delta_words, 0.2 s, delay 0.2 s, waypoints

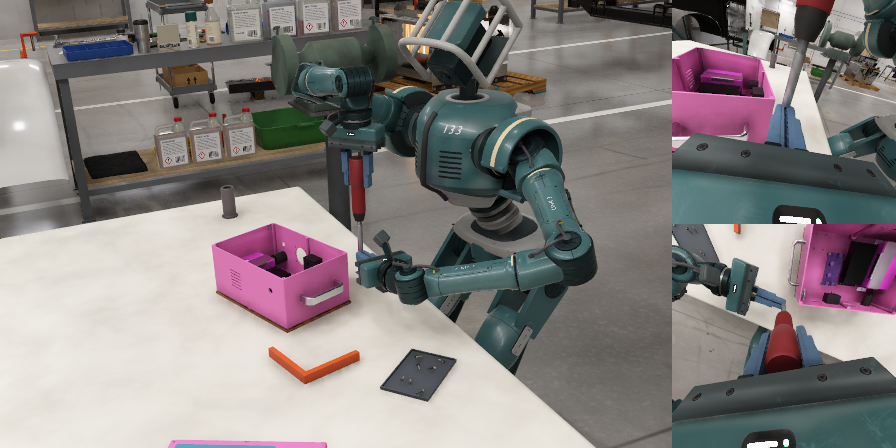R 21 529 1546, 0 100 0, -88 0 48, 35. L 25 702 1536, -43 10 90, 90 0 43, 2. Base. Camera 833, -2 38 93, 100 5 0

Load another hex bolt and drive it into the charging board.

R right 0 tipnear 1 cw 1 close 34 L up 2 near 1 tipaway 0 close 2 B500500500
